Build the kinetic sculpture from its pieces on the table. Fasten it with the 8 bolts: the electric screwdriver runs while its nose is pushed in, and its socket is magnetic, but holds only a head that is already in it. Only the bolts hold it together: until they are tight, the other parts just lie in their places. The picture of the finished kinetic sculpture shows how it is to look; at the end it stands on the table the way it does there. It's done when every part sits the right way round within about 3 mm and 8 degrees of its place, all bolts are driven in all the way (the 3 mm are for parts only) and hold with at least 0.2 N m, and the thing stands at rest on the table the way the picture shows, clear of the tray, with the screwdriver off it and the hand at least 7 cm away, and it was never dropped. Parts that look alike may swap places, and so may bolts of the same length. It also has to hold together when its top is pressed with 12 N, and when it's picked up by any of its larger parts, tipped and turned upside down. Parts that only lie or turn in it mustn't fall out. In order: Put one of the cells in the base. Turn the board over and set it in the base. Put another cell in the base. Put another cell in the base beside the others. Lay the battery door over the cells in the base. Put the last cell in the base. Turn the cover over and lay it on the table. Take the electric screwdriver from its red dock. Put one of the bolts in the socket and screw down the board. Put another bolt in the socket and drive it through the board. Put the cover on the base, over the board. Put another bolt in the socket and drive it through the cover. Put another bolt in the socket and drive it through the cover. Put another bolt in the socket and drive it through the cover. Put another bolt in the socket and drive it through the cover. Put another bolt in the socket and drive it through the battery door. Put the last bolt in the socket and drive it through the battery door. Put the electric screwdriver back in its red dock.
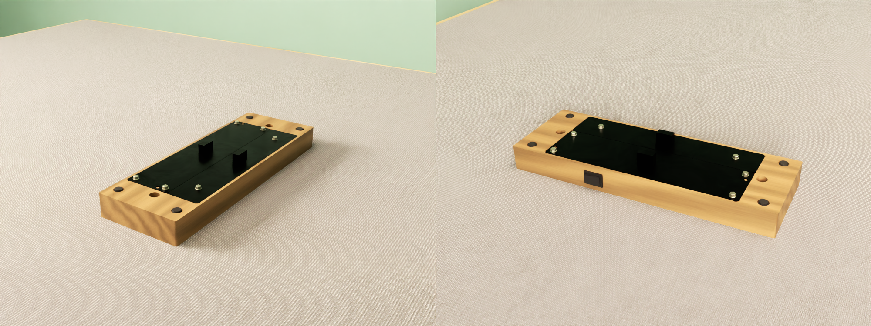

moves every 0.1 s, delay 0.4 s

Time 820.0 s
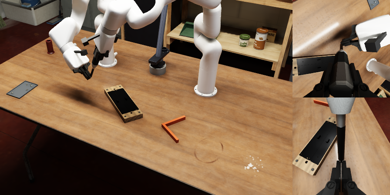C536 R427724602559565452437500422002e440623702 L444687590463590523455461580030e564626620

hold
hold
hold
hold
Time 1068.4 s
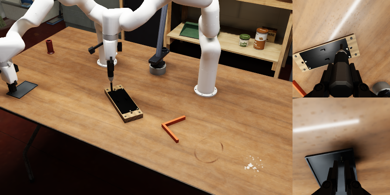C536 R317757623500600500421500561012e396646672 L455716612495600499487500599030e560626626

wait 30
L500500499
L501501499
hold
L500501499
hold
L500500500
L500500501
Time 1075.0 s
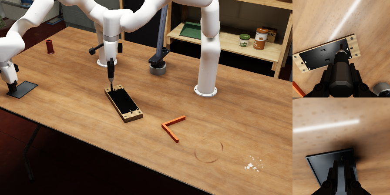C536 R317757623500600500421500561012e396646672 L455717611494600500487500599030e560626627

L498499500
L497499501
L498499500
hold
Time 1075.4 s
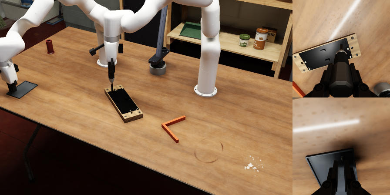C536 R317757623500600500421500561012e396646672 L456717611494600500487499599030e561626626

hold
hold
hold
hold
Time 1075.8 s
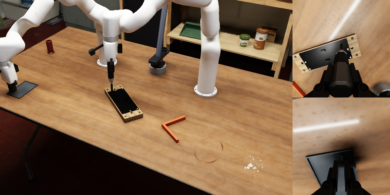C536 R317757623500600500421500561012e396646672 L455717611495600500487500599030e560626627

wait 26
R500502500500501500500
R500504500 L499500500
R500506500
R500505500 L500501500
R499505500 L501502500
R499503500 L502503500
R499502500 L503504500
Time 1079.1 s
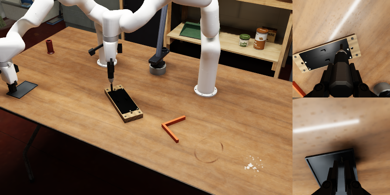C536 R317758623500600500421500562012e396647672 L455717611495600500487500599030e560626627

L503506500
R500500501500500500495 L503508501
R500500501 L503507501
L503507501
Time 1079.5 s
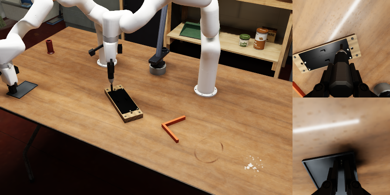C536 R316760623500600500421500562012e395648671 L455718611495600500487500599030e560626627

hold
L502507501
hold
R502500501 L502507500
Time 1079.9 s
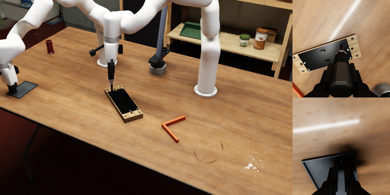C536 R316760623500600500421500562008e395648671 L455719611493600499487500599030e560626627

R504500503
R506501504
R508501505
R509501505
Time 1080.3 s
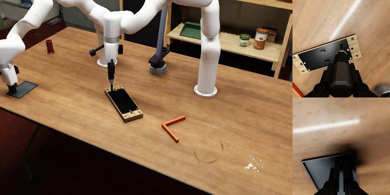C536 R316760623500600500421500562007e395648671 L455719611494600499487500599030e560626627

R510501506
R510501506
R508501505
R506500503500500500505
